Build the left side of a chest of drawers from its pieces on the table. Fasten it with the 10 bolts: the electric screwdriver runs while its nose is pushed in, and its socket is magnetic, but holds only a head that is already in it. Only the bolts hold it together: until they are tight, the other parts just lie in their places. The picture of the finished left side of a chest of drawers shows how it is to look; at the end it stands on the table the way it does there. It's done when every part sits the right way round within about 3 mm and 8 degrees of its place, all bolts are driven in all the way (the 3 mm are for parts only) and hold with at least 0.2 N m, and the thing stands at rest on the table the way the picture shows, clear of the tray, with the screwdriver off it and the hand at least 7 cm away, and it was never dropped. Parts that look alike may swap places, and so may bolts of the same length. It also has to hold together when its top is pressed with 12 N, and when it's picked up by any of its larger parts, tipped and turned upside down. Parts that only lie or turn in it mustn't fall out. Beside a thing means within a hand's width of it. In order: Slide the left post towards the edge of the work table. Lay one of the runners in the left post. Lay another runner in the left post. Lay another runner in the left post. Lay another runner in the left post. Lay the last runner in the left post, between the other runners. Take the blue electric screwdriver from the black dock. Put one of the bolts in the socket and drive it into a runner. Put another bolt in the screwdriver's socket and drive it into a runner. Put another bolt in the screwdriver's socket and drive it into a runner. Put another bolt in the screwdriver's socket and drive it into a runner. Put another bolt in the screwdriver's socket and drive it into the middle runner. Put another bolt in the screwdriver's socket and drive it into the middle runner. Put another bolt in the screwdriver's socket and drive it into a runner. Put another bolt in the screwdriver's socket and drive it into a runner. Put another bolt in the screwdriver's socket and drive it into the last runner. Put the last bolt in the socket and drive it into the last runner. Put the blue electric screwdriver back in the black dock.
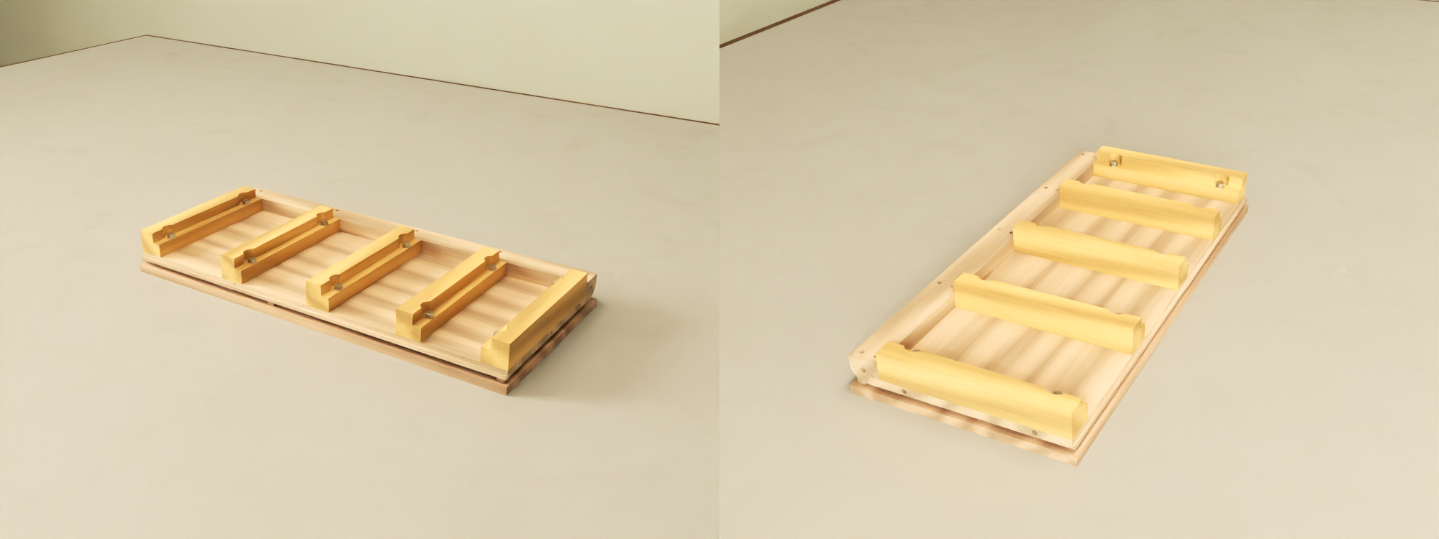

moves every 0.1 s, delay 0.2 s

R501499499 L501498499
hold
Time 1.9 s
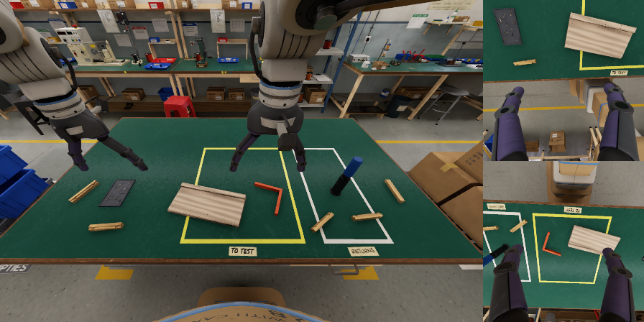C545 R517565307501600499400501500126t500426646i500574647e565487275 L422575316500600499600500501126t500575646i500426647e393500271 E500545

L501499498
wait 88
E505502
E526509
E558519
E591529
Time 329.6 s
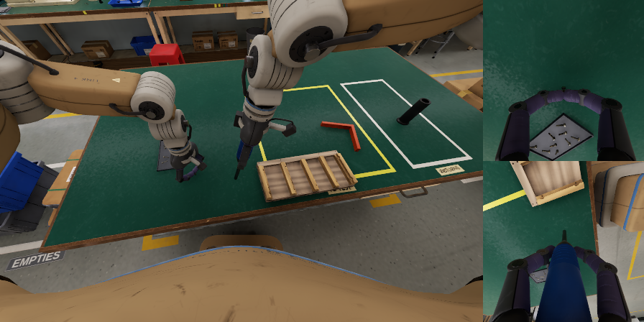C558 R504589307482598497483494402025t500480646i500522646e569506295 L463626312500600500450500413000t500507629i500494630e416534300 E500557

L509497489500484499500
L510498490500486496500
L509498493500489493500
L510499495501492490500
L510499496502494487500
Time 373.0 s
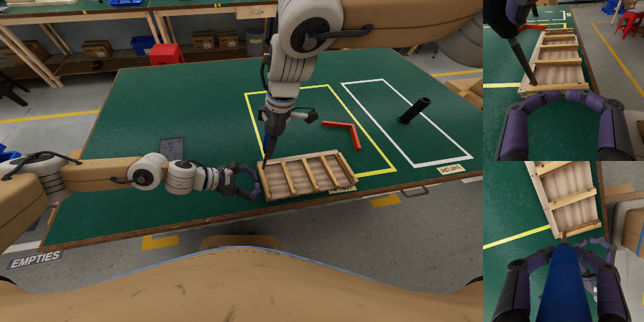C558 R522592317500600501482501402024t500480646i500522646e572511298 L517616301587547516518500402004t500510630i500490631e401575282 E500557

hold
hold
R502504498i500460478
hold
hold
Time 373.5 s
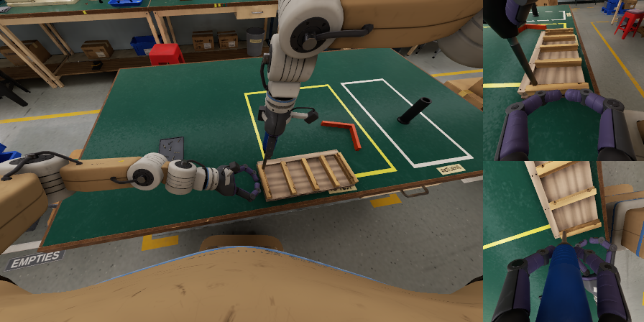C558 R522592317500600501482501402024t500481646i500522646e572511297 L517616301587547516518500402004t500510630i500490631e401575282 E500557

R501503499
hold
hold
R502504498
hold
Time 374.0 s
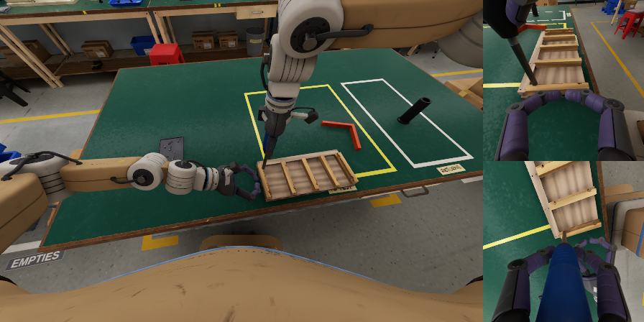C558 R522592317500600501482501402024t500481646i500522646e572511297 L517616301587547516518500402004t500510630i500490631e401575282 E500557

hold
hold
R501503499
hold
hold
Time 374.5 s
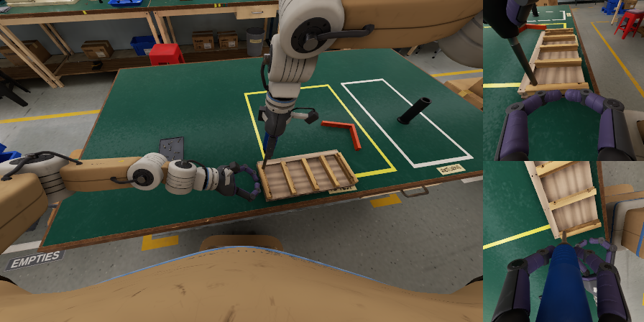C558 R522592317500600501482501402024t500480646i500521646e572511297 L517616301587547516518500402004t500510630i500490631e401575282 E500557

hold
hold
hold
hold
hold
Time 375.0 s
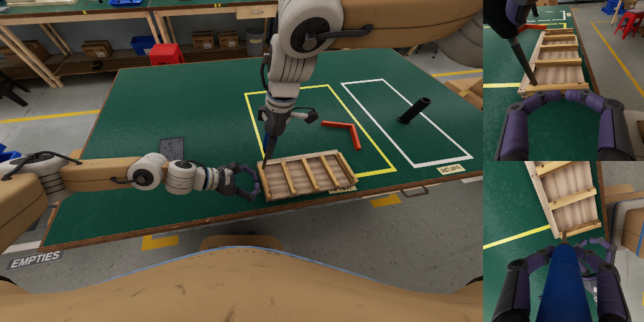C558 R522592317500600501482501402024t500480646i500521646e572511297 L517616301587547516518500402004t500510630i500490631e401575282 E500557

R502504499
hold
hold
hold
hold
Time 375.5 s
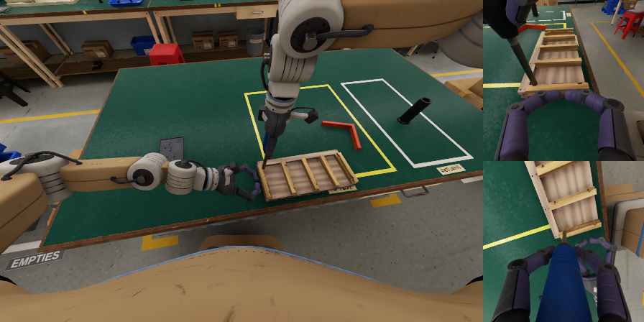C558 R522592317500600501483501402024t500481646i500522646e572511298 L517616301587547516518500402004t500510630i500490631e401575282 E500557

hold
Re500516505
hold
hold
R501503498
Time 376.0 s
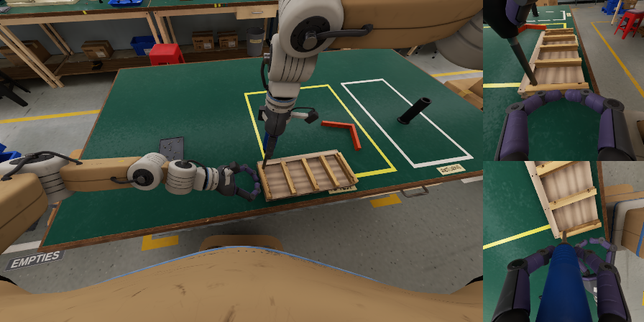C558 R522591317500600501483501402024t500480646i500521646e572514299 L517616301587547516518500402004t500510630i500490631e401575282 E500557

hold
hold
hold
hold
hold
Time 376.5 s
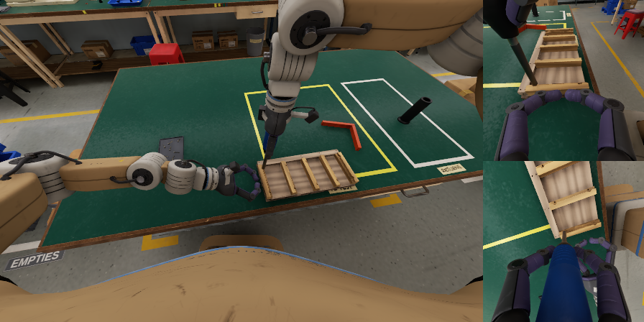C558 R522591317500600501482501402024t500480646i500521646e572514298 L517616301587547516518500402004t500510630i500490631e401575282 E500557

hold
hold
hold
hold
hold
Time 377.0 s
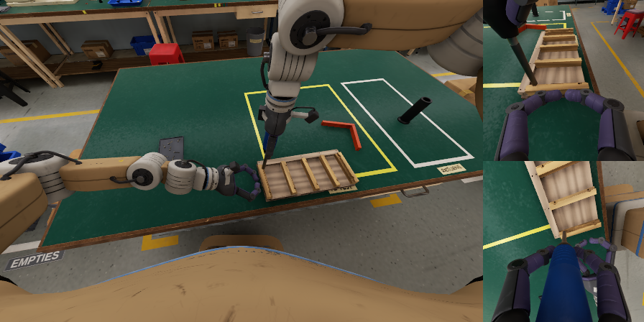C558 R522591317500600501483501402024t500480646i500521646e572514298 L517616301587547516518500402004t500510630i500490631e401575282 E500557

hold
hold
hold
hold
hold
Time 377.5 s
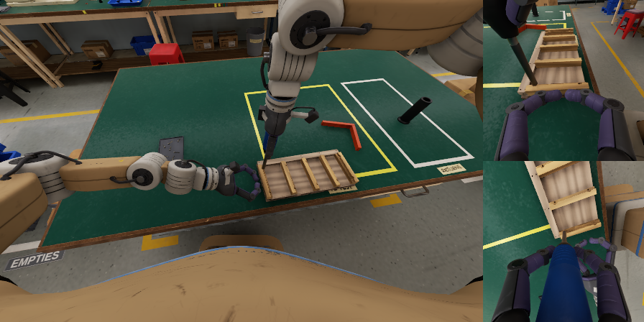C558 R522591317500600501483501402024t500480646i500521646e572514298 L517616301587547516518500402004t500510630i500490631e401575282 E500557

R502501499
R501498499e499496499
R501496499
R501495498e498492498
R501496499
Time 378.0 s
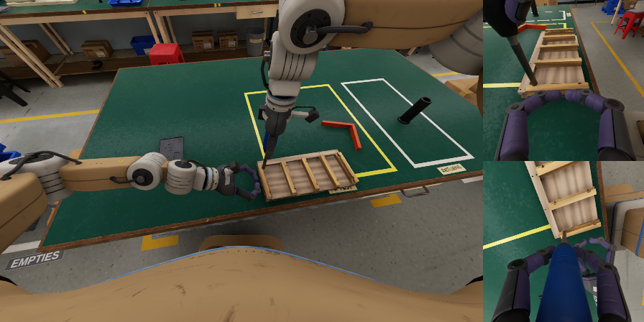C558 R522591317500600501483501402024t500480646i500522646e572512298 L517616301587547516518500402004t500510630i500490631e401575282 E500557

R501496499
hold
hold
hold
hold
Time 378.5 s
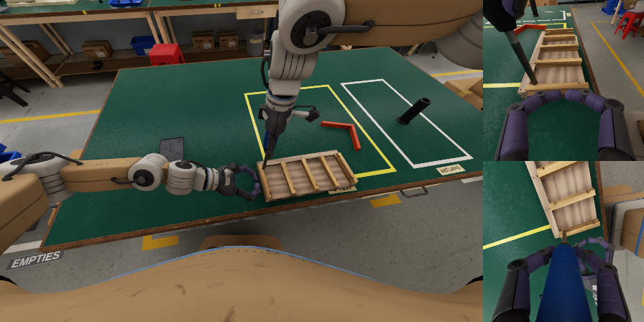C558 R523591317500600501482501402025t500480646i500522646e572511297 L517617301587547516518500402004t500510630i500490631e401575282 E500557

hold
hold
hold
hold
hold
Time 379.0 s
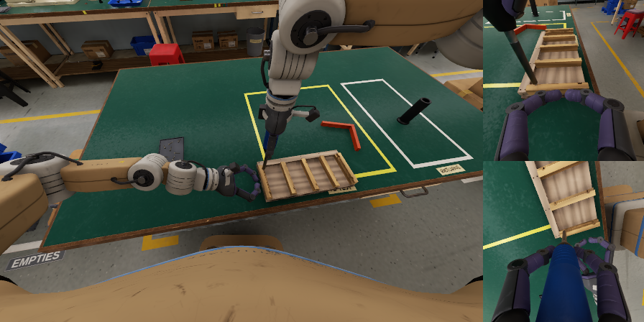C558 R523591317500600501482501402025t500480646i500522646e572511297 L517617301587547516518500402004t500510630i500490631e401575282 E500557

hold
hold
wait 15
R501498498
Re500496498
hold
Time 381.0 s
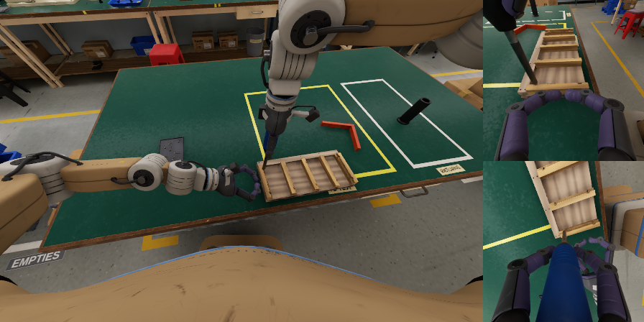C558 R523591317500600501482501402025t500480646i500522646e572511297 L517617301587547516518500402004t500510630i500490631e401575282 E500557

R501498499
hold
hold
R501498498
hold
hold
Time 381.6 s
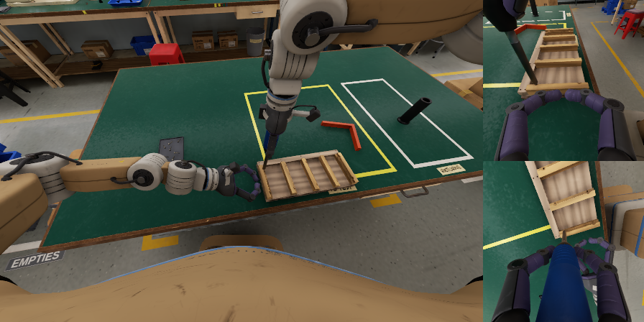C558 R523591316500600501482501402025t500480646i500521646e572510297 L517617301587547516518500402004t500510630i500490631e401575282 E500557

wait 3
R501501499
R501504499
R501506499
R501507499
R501504499
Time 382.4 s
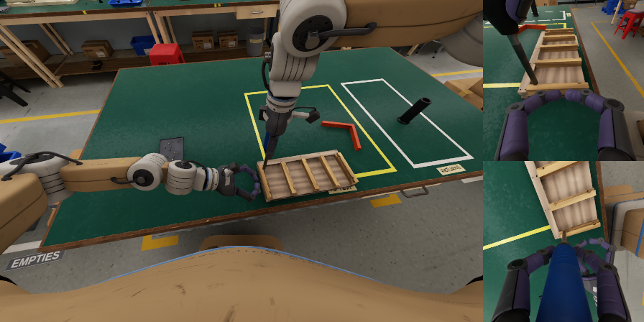C558 R523592317500600501482501402024t500480646i500521646e572511297 L517617301587547516518500402004t500510630i500490631e401575282 E500557

hold
hold
hold
R501503498
hold
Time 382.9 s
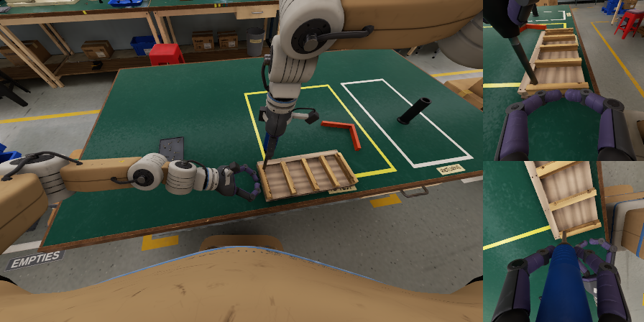C558 R523592317500600501482501402024t500480646i500521646e572511298 L517617301587547516518500402004t500510630i500490631e401575282 E500557

hold
hold
R501504498
hold
hold
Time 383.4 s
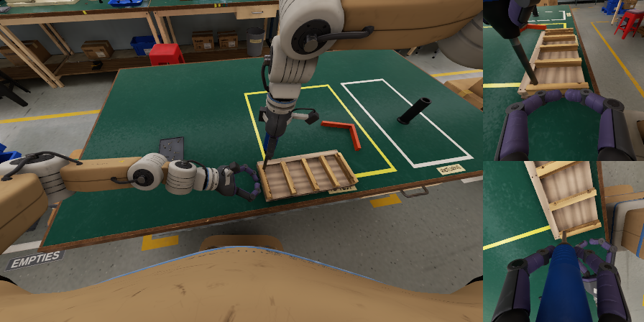C558 R523592317500600501482501402024t500480646i500521646e572511298 L517617301587547516518500402004t500510630i500490631e401575282 E500557

R501503499
hold
hold
R501503498
R501504498
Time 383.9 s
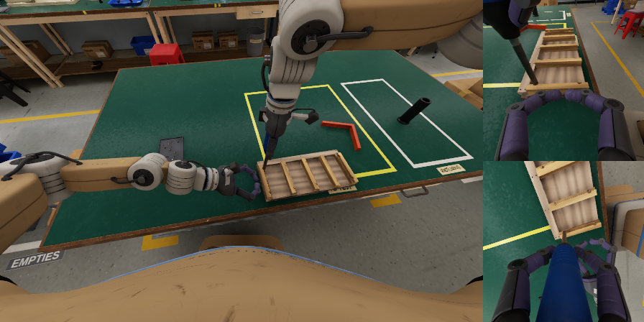C558 R523593317500600501482501402024t500480646i500521646e572511298 L517617301587547516518500402004t500510630i500490631e401575282 E500557

hold
hold
hold
hold
hold
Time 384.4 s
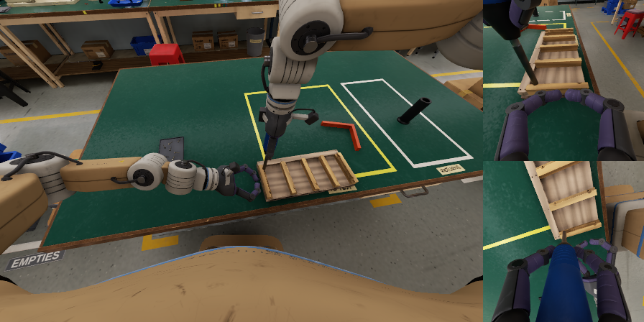C558 R523593317500600501482501402024t500480646i500521646e572511298 L517617301587547516518500402004t500510630i500490631e401575282 E500557

hold
hold
hold
hold
R501504498
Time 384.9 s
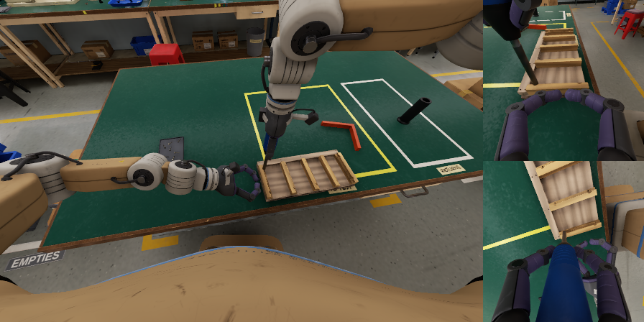C558 R523593317500600501482501402024t500480646i500521646e572512298 L517617301587547516518500402004t500510630i500490631e401575282 E500557

hold
hold
hold
hold
hold
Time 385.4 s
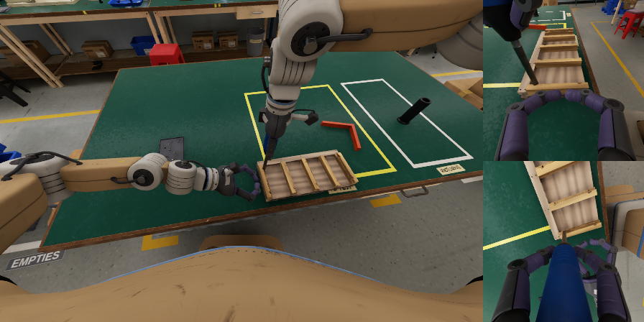C558 R523593317500600501482501402024t500480646i500521646e572512298 L517617301587547516518500402004t500510630i500490631e401575282 E500557

hold
hold
hold
hold
hold
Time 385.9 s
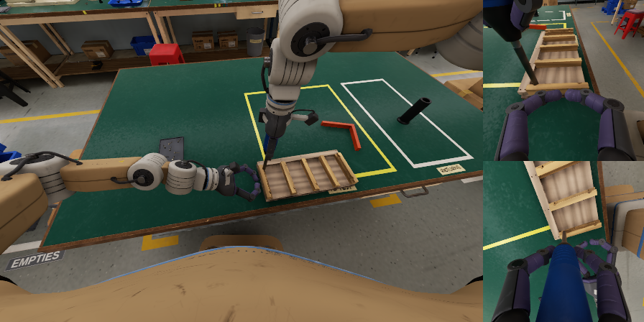C558 R523593317500600501482501402024t500480646i500521646e572512298 L517617301587547516518500402004t500510630i500490631e401575282 E500557

R501504499
hold
hold
R501503498
hold
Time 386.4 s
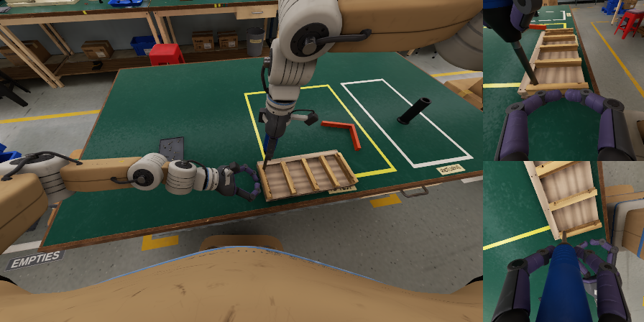C558 R523593317500600501482501402024t500480646i500521646e572512298 L517617301587547516518500402004t500510630i500490631e401575282 E500557

R501504498
hold
hold
R501503499
hold
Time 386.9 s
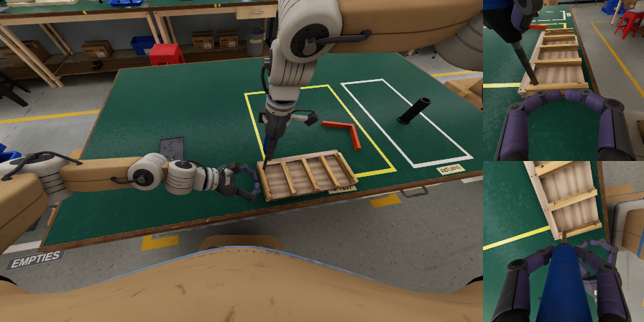C558 R523594317500600501482501402024t500480646i500521646e572512298 L517617301587547516518500402004t500510630i500490631e401575282 E500557

R501503498
hold
hold
hold
R501504499
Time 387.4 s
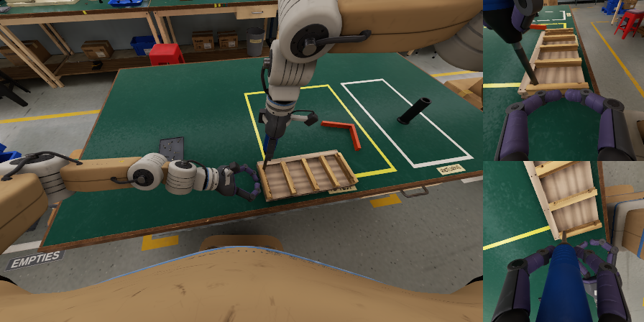C558 R523594317500600501482501402024t500480646i500521646e572512298 L517617301587547516518500402004t500510630i500490631e401575282 E500557

hold
R501503498
hold
hold
hold
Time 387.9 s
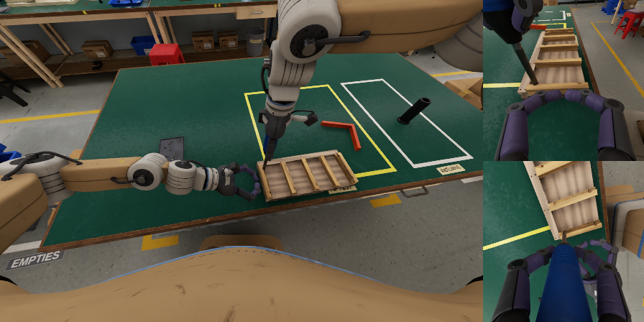C558 R523594317500600501482501402024t500480646i500521646e572512298 L517617301587547516518500402004t500510630i500490631e401575282 E500557

hold
hold
hold
hold
Re500517505
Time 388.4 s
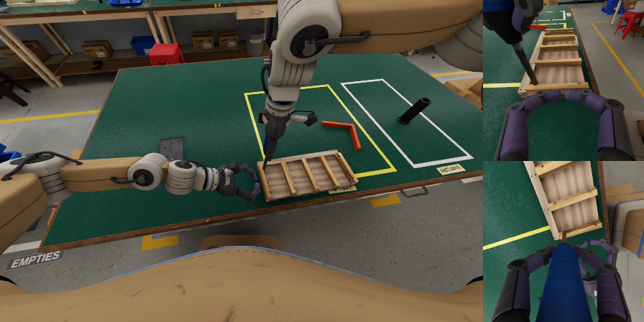C558 R523594317500600501483501402024t500480646i500521646e572512298 L517617301587547516518500402004t500510630i500490631e401575282 E500557

hold
hold
hold
hold
hold
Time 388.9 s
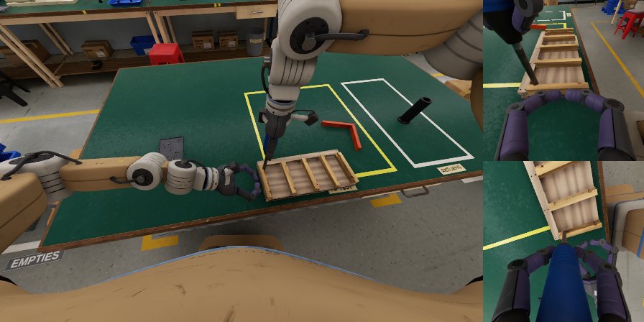C558 R523593317500600501482501402024t500480646i500521646e572515299 L517616301587547516518500402004t500510630i500490631e401575282 E500557

hold
hold
hold
hold
hold
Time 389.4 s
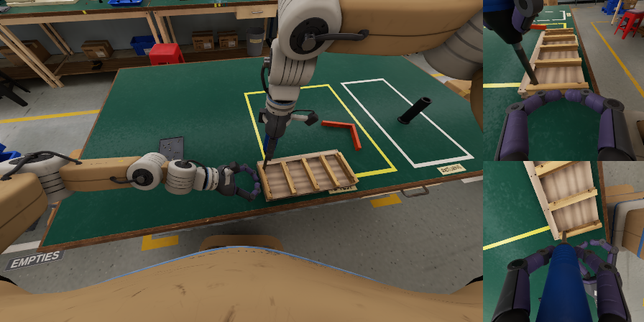C558 R523593317500600501482501402024t500480646i500521646e572515299 L517616301587547516518500402004t500510630i500490631e401575282 E500557

hold
hold
hold
hold
hold
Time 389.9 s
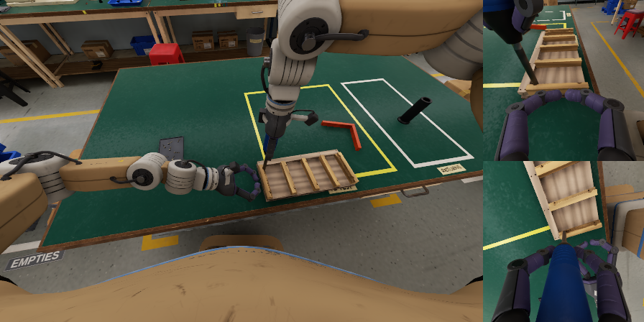C558 R523593317500600501482501402024t500480646i500521646e572515299 L517616301587547516518500402004t500510630i500490631e401575282 E500557

hold
hold
hold
hold
hold
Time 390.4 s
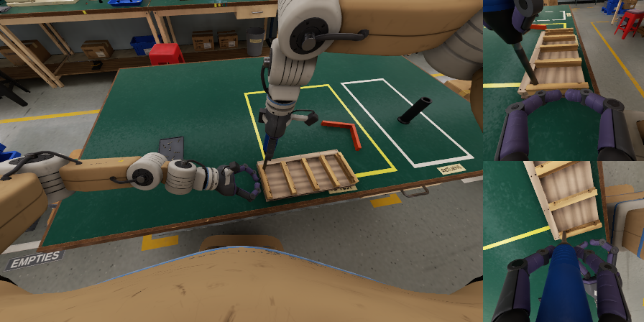C558 R523593317500600501482501402024t500480646i500521646e572515299 L517616301587547516518500402004t500510630i500490631e401575282 E500557

hold
hold
hold
hold
hold
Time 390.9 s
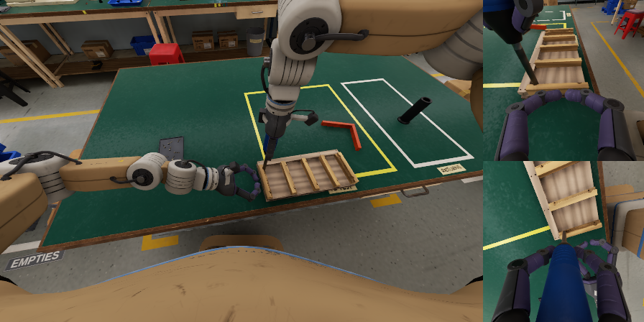C558 R523593317500600501482501402024t500480646i500521646e572515299 L517616301587547516518500402004t500510630i500490631e401575282 E500557

hold
hold
hold
hold
hold
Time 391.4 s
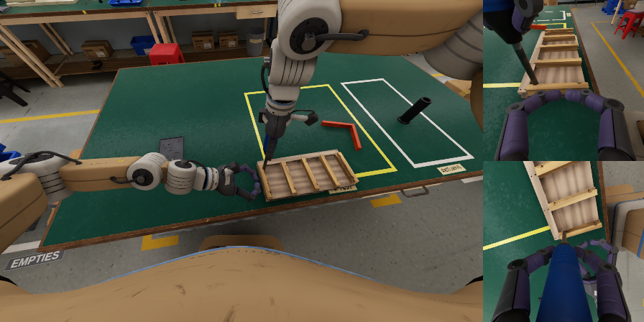C558 R523593317500600501482501402024t500480646i500521646e572515299 L517616301587547516518500402004t500510630i500490631e401575282 E500557

hold
hold
hold
hold
hold
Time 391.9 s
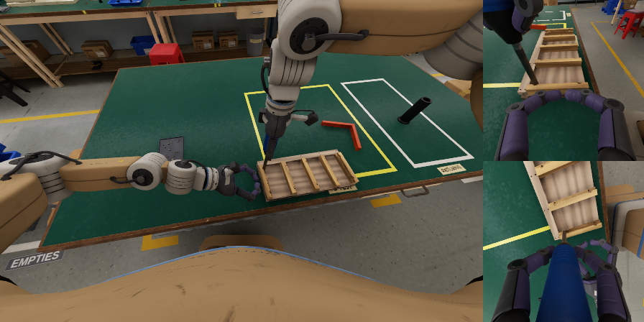C558 R523593317500600501482501402024t500480646i500521646e572515299 L517616301587547516518500402004t500510630i500490631e401575282 E500557

R503503499500500502500 L500498499
R507503499499500505500e516503501 L498495499
R512503500498500508500e529502500 L494493502500500501500
R516504502498500512500e541504497 L488492508499501502500
R519504502497500515500e548506494 L480491515499503503500
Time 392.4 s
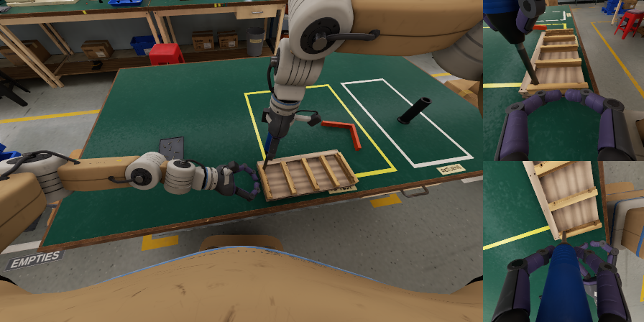C558 R525594317493600500482499402024t500480646i500521646e579516299 L516615302586548516518500402004t500510630i500490631e400574282 E500557

R520504502497500516500 L473491524500504504500
R517505502497500515500 L467492529500504506500
R515506501498500513500 L462494531499505508500
R511502500498500509500 L458494529499507512500
R506498499499500505500 L457495522500510518500
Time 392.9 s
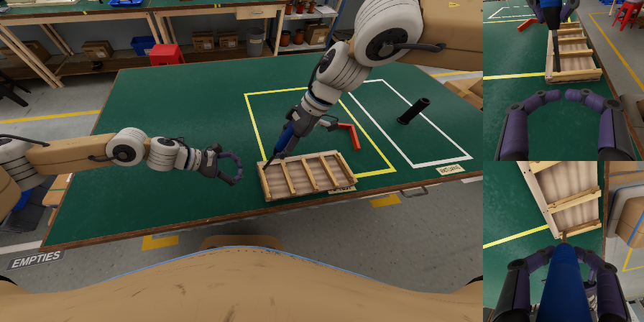C558 R533595319466594495484489402024t500481646i500522647e603522294 L500612315582556510512500401004t500510630i500490631e392561284 E500557

R502495499 L456496514501513524500
R501491499 L453496507502515529500
R499486498500500499500e495489500 L450496501503517533500e522450519
R497483498501500497500 L451497497506519535500
R496483498501500496500 L452497497508523534500
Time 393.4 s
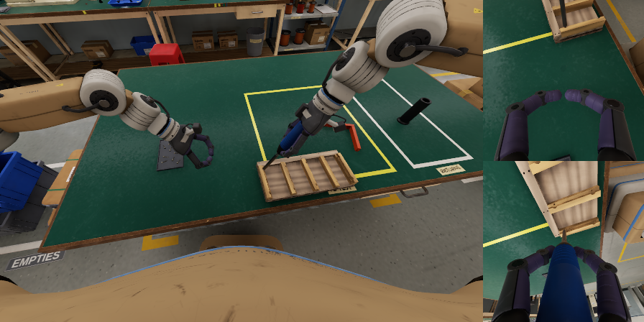C558 R534593318462592494485487402024t500480646i500521647e606521292 L474612321551586496487503401004t500510630i500490631e395540291 E500557

R498487498 L456498499510527531500e530465511
R497488497500499499500 L464500504509533524500t500501500i500499500e528468508
R492485496500499499500 L472502507508540518500
R485484494501500497500 L482503509505545510500t500502500
R478485490501500496500 L488506511503549505500i500499500
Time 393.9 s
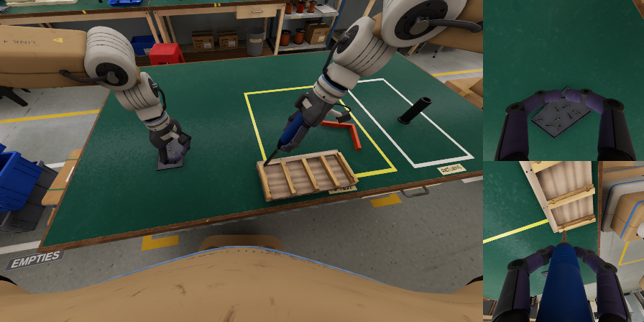C558 R532585318466594494485489402024t500480646i500521647e602515292 L452612322504600499436502424005t500511630i500489631e407522295 E500557

R472486487501500495500 L492507513501551502500t500502500i500498500e511496503
R468489485501500495500e464484504 L493507512501551501500t500501500i500499500
R467491484501500495500 L493506511501551500500t500501500i500499500
R466491485501500495500e458483500 L493505510500551500500
R469494487501500495500e460482497 L495505509500552500500e506503503
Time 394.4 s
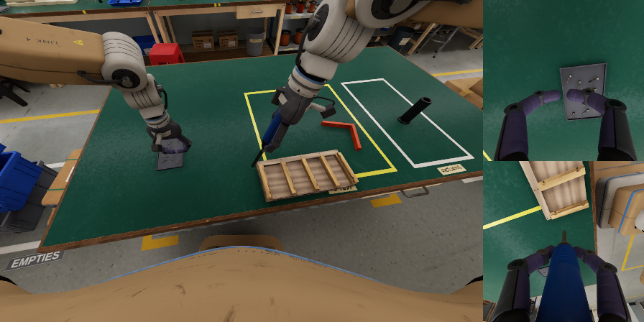C558 R517579311475597496484492402024t500480646i500521647e586507294 L446616329500600501400500508009t500513630i500488631e412519296 E500557

R475499488501500496500 L496504508501552500500e503507503
R483505491501500497500 L496503507501552500500e502508502
R491512494e487505502 L497503506500551500500e503507502
R497515497 L497502506500548500500e503507502
R500515498 L498501505501542500500
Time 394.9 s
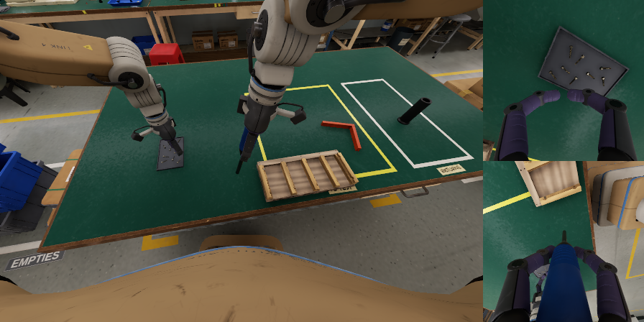C558 R505582306482598498483495402024t500480646i500521647e571504294 L443619334501600500450501586009t500513630i500487631e413522297 E500557

R501513498 L498501503501533500500e503505502
R501508499 L499500502501522500500
R501504499 L499500501500512500500e502507502
L500500499500505501500
hold
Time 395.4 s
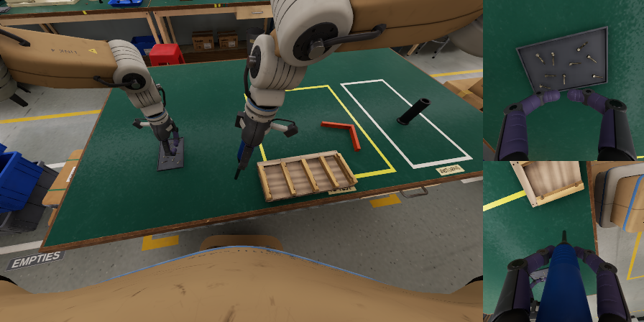C558 R505589306481598498483495402024t500480646i500521647e570508296 L442621336501600499501501600009t500513630i500487631e413524298 E500557

hold
hold
hold
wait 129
L500501499499499500500
L500505499498499500500
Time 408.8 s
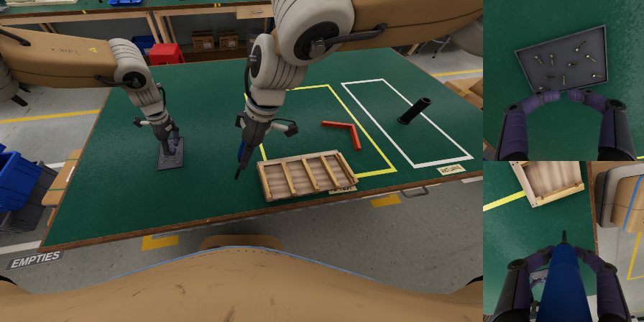C558 R505589306481598498483495402024t500480646i500521647e570508296 L442620336501600500502500600009t500513630i500487631e414524298 E500557

L499510499497498500500
L499514499496497500500
L499513499497498500500
L500511498498499500500
L500506499499499500500
